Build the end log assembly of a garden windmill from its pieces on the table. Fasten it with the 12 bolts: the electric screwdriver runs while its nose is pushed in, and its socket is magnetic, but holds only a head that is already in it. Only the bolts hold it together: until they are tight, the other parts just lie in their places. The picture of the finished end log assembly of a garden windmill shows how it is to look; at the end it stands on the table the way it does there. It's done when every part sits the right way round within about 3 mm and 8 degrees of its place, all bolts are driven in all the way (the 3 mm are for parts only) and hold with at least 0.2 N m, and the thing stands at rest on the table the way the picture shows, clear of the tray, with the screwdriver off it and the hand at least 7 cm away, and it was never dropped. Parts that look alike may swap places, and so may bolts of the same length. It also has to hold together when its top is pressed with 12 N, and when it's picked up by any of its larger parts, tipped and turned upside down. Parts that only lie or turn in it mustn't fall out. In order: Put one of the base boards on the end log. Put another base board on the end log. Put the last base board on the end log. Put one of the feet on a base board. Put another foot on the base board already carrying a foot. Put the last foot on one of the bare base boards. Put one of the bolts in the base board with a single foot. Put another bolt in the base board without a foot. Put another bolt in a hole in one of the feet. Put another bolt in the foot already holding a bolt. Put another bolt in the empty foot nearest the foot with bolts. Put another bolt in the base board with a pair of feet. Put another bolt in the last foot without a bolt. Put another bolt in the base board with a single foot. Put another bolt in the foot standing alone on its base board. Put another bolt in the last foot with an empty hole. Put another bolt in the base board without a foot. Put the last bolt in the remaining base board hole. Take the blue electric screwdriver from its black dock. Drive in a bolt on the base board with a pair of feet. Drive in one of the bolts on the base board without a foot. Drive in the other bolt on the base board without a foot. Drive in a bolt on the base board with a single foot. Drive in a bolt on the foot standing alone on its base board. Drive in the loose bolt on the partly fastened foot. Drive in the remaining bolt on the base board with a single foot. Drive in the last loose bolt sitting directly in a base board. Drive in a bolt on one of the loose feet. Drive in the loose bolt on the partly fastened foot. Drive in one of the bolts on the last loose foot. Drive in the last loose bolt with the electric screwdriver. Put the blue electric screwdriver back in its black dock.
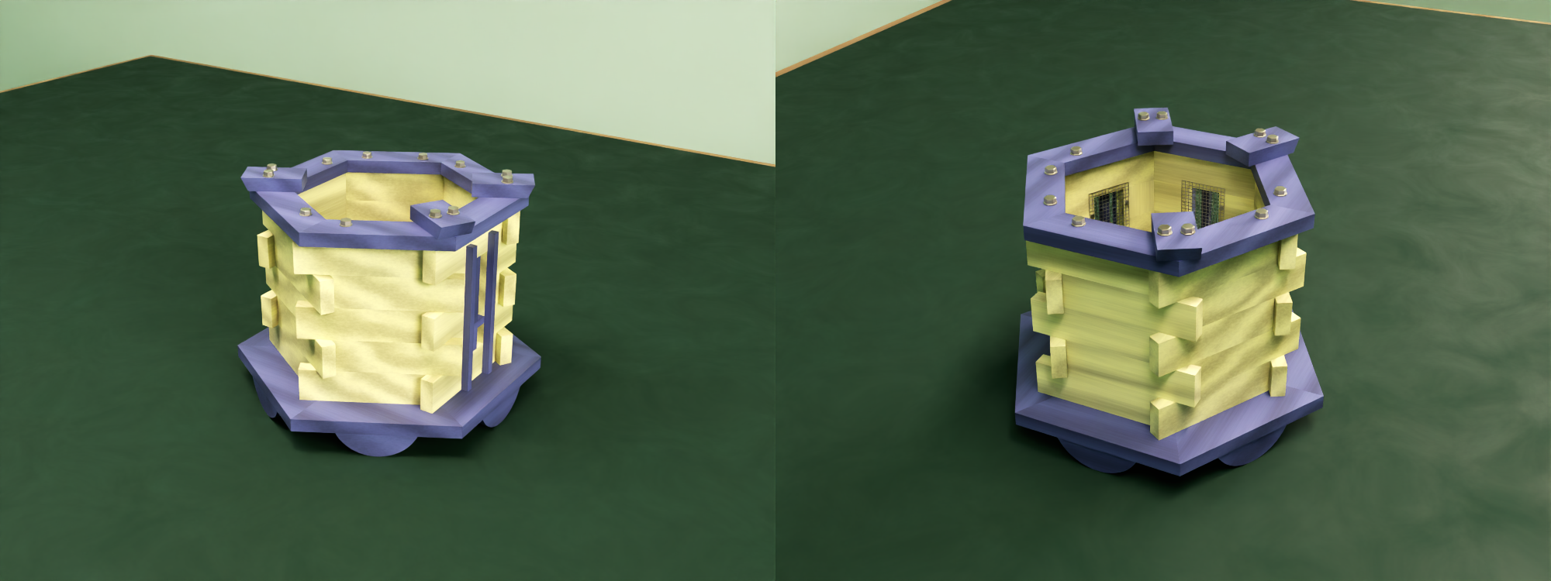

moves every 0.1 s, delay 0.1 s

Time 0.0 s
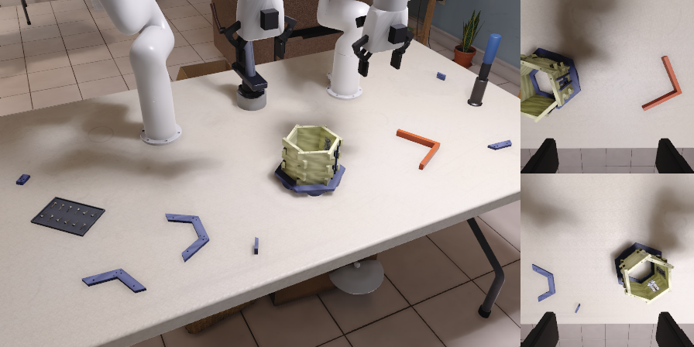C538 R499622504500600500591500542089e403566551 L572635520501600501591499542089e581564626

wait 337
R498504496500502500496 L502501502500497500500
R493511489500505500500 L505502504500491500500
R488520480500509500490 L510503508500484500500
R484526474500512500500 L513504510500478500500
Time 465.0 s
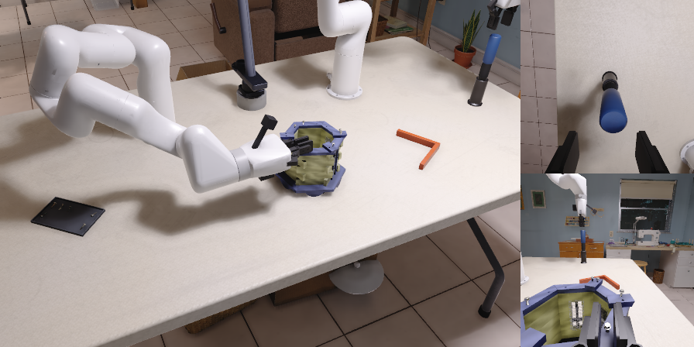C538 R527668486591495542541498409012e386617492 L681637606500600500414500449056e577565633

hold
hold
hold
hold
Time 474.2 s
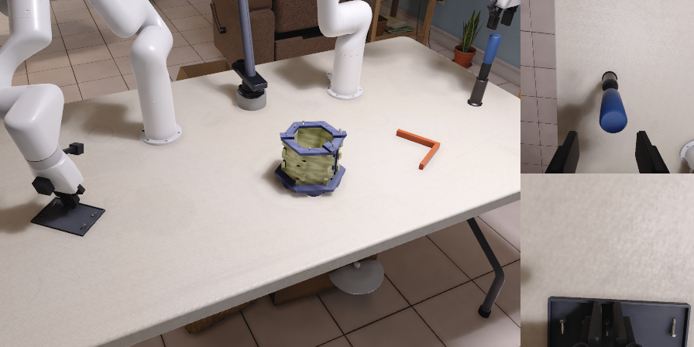C538 R380700470505598521596501473011e379578544 L681637606500600500414500449056e577565633

R500502500
R500503500
R500500500
hold
hold
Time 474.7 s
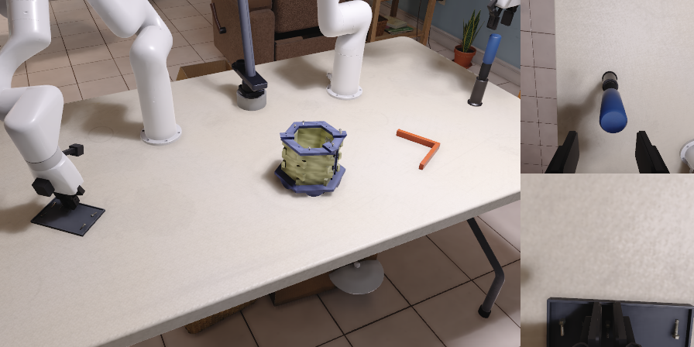C538 R380701470505598521596501473011e379579544 L681637606500600500414500449056e577565633

hold
hold
hold
R500500500500500500489
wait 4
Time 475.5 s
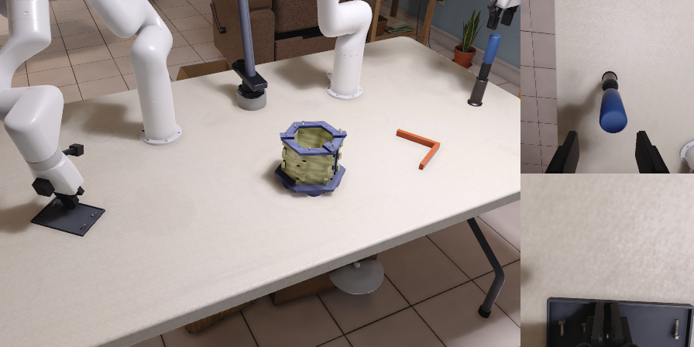C538 R380701470505598521596501473007e379579544 L681637606500600500414500449056e577565633

hold
hold
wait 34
R500499500
R500490500
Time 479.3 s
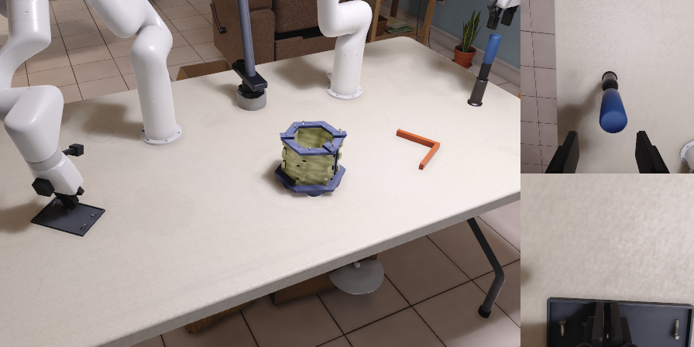C538 R380701470505598521596501473006e379579544 L681637606500600500414500449056e577565633

R501479500500500499500
R507469501502502497500
R516464504505505494500e502497516
R524458504506506492500
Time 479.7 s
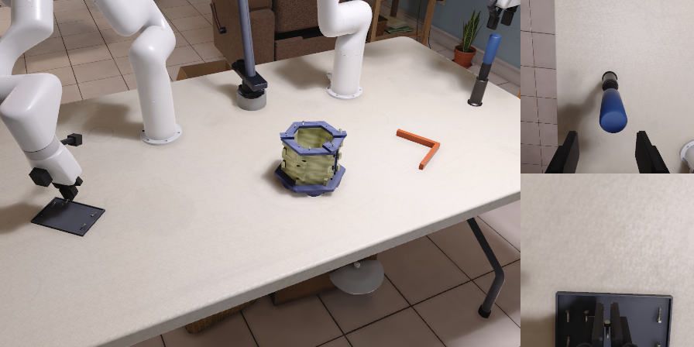C538 R382692470508597522596499471006e382576547 L681637606500600500414500449056e577565633

R527455506508508489500
R531452506509508488500
R530453508509509488500
R530452506509508488500
